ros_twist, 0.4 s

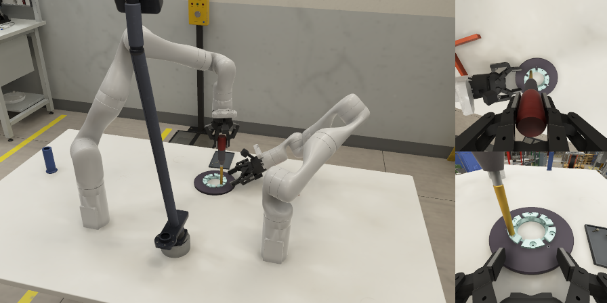R 441 -94 27, -31 83 -47, 94 35 0, 81. L 387 -60 219, 0 0 -100, -38 92 0, 34. Camera -1001 -411 991, 85 20 -49, 24 -97 2

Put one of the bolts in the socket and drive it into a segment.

right_twist: {linear: {x: 0.000, y: 0.000, z: 0.000}, angular: {x: 0.00, y: 0.00, z: 0.00}}
right_gripper: {position: 0.080}
left_twist: {linear: {x: 0.001, y: 0.002, z: -0.006}, angular: {x: 0.00, y: 0.00, z: 0.00}}
left_gripper: {position: 0.024}
